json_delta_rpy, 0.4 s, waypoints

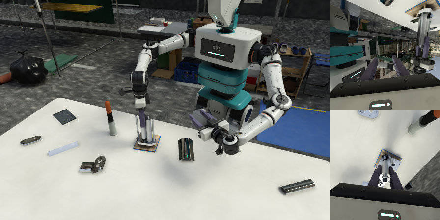R 609 -132 158, 0 0 -100, -70 -71 -1, 29. L 466 102 235, -42 -90 -10, 90 -41 -12, 54. Base. Camera 1221 567 887, -61 -54 -58, -65 76 -2

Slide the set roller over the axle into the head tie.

{"right": {"position": {"x": -0.1, "y": 0.8, "z": -3.5}, "rotation": {"roll": 0.7, "pitch": -0.1, "yaw": 0.0}, "grip": 0.00}, "left": {"position": {"x": -0.7, "y": -0.8, "z": -0.1}, "rotation": {"roll": 0.4, "pitch": 0.1, "yaw": 0.2}}, "base": {"forward": 0.4, "left": 0.0, "turn_left": 0.0}}
